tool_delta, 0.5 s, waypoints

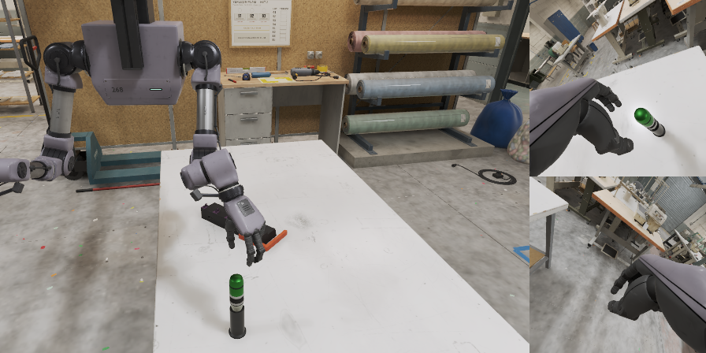R -698 624 757, 0 100 0, 9 0 -100, 4, tips 15 33 125, 22 60 125, 5 43 74, -11 40 66, -27 38 59. L -47 585 739, -3 100 3, -69 -4 72, 62, tips 15 -8 125, 24 -85 126, 5 -85 125, -11 -40 66, -27 -38 59. Base. Camera 831, 1 45 89, 100 -2 0

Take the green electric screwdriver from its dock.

R500500500500500500501t500499500i500500500m500500499r500500500l500500499 L531483560502499501499t500500500i500500500m500500500r500500501l500500500 B500500500
